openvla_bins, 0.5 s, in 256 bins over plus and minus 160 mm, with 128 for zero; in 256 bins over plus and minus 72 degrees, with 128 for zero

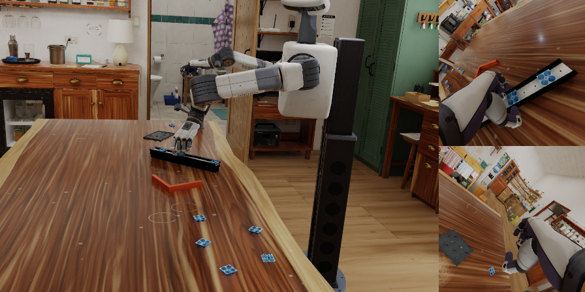R -152 -320 2185, -49 77 41, -86 -50 -10, 26, tips 16 19 106, 17 76 107, 6 44 74, -10 40 66, -21 39 60. L -154 37 1794, -8 95 29, 49 -22 85, 26, tips 16 -18 106, 16 -75 107, 6 -44 73, -10 -42 63, -22 -41 57. Base. Camera 574, 5 -96 -28

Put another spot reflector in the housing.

128 128 128 128 128 128 70 128 128 128 128 128 128 128 128 128 128 128 128 128 128 128 128 120 125 128 128 128 70 129 128 128 128 128 128 128 128 128 128 129 130 129 130 130 128 128 128
